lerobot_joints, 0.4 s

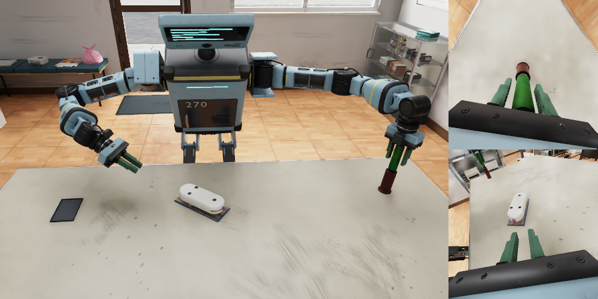R joints 65 78 -43 115 -54 44 -60, 477 -262 134, 30 81 -50, 94 -34 0, 21. L joints 128 71 -95 53 90 -93 102, 493 682 149, 0 1 -100, 87 50 0, 48. Torso joints 354. Camera 1402 -4 785, -84 5 -54, 6 100 0
{"right_j1.pos": 64.8, "right_j2.pos": 78.0, "right_j3.pos": -43.0, "right_j4.pos": 115.2, "right_j5.pos": -54.3, "right_j6.pos": 43.9, "right_j7.pos": -60.2, "right_grip.pos": 19, "left_j1.pos": 128.0, "left_j2.pos": 70.6, "left_j3.pos": -94.6, "left_j4.pos": 52.8, "left_j5.pos": 89.9, "left_j6.pos": -93.1, "left_j7.pos": 102.0, "left_grip.pos": 43, "t1.pos": 353.9}

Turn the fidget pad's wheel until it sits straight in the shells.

{"right_j1.pos": 64.9, "right_j2.pos": 77.9, "right_j3.pos": -43.0, "right_j4.pos": 115.0, "right_j5.pos": -54.4, "right_j6.pos": 44.2, "right_j7.pos": -60.3, "right_grip.pos": 19, "left_j1.pos": 130.0, "left_j2.pos": 70.4, "left_j3.pos": -93.7, "left_j4.pos": 52.9, "left_j5.pos": 88.8, "left_j6.pos": -95.7, "left_j7.pos": 102.2, "left_grip.pos": 43, "t1.pos": 353.9}
